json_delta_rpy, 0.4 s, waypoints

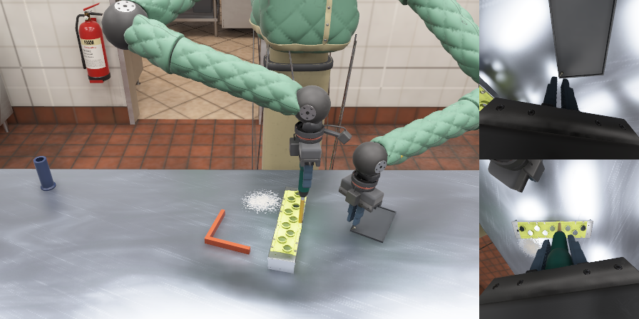R 727 -66 217, 0 3 -100, 100 -1 0, 34. L 689 89 44, 0 -6 -100, 76 64 -4, 9. Base. Camera 1617 -223 877, -83 -1 -56, -1 100 0

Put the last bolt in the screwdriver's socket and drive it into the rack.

{"right": {"position": {"x": -0.3, "y": 0.0, "z": 1.2}, "grip": 0.00}, "left": {"position": {"x": -0.9, "y": 1.7, "z": -10.7}, "rotation": {"roll": 3.2, "pitch": 0.0, "yaw": -12.6}}}
